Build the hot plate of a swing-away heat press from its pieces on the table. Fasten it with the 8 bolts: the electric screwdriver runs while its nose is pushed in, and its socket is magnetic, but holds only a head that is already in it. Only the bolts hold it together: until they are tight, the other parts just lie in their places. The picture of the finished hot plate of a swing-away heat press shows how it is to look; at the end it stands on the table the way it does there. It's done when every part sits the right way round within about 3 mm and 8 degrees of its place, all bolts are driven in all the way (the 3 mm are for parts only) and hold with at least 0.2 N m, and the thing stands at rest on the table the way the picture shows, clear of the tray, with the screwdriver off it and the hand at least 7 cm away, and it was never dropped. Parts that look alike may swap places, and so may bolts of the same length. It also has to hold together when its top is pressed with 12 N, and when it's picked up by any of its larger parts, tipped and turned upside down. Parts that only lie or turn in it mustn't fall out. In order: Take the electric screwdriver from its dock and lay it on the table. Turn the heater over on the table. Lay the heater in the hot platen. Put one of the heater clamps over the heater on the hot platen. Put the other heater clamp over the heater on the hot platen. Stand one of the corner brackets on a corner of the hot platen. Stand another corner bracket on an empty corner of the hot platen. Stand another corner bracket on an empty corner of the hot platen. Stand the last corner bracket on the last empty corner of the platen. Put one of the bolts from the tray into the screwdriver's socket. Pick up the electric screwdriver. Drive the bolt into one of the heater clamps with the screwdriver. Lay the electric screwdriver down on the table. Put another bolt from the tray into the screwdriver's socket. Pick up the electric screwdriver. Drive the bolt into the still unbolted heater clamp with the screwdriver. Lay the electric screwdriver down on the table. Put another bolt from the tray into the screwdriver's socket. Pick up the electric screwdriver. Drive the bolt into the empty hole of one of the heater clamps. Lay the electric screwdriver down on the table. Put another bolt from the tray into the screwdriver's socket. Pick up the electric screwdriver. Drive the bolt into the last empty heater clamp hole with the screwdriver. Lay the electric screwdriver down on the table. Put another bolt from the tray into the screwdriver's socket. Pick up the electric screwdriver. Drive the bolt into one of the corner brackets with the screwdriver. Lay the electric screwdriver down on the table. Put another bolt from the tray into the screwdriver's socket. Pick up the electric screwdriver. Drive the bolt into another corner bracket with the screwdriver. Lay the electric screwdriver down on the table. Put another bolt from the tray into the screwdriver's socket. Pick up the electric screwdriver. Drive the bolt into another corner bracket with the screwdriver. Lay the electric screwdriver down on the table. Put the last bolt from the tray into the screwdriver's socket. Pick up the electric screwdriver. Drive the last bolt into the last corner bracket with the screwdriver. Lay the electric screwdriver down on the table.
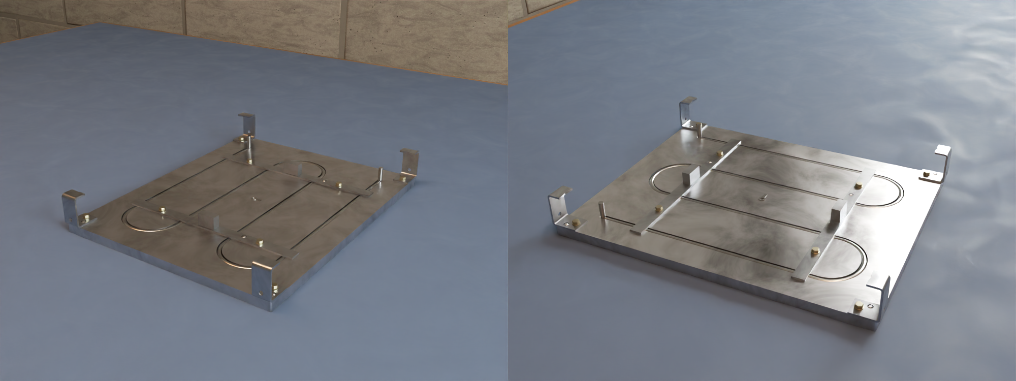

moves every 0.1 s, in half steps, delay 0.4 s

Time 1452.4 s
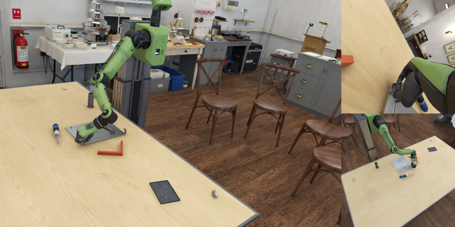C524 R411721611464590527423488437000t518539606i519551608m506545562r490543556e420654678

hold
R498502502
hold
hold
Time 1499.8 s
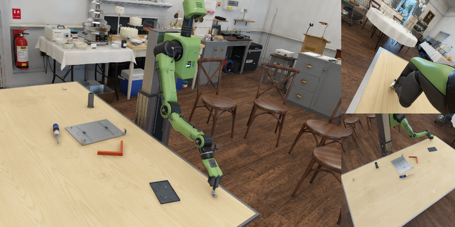C524 R585717541507599487542486410000t521544580i518548624m506544574r490540566e527663626

R499508506i499501500
R499508506
R499508506
R499506506500500500500
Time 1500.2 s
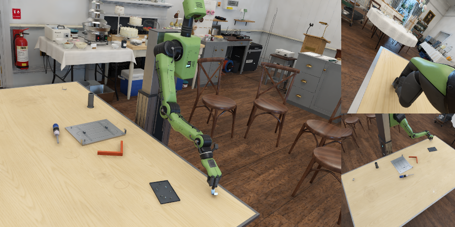C524 R584718543507599488542486410000t521544580i518547624m506544574r490540566e526664627

R499506504i500499500
R499506504
R499508504i500499500
R499506504500500500500i500501500
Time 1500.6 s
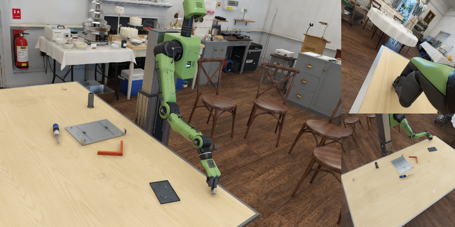C524 R584719544507599488542486410000t521544580i517548624m506544574r490540566e525664628

Ri500501500
R502498502
R499494504
R499486506i500502501
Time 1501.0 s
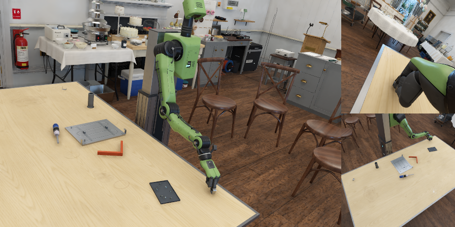C524 R583721545507599488542486410000t521544580i517547624m506544574r490540566e525665629

R497478508
R497474508
R497474506
R499472504
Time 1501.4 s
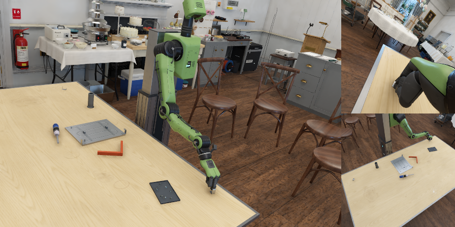C524 R583720545507599488542486410000t521544580i518546624m506544574r490540566e524665629

R502476502
R502484500
R502492500500500500500
hold
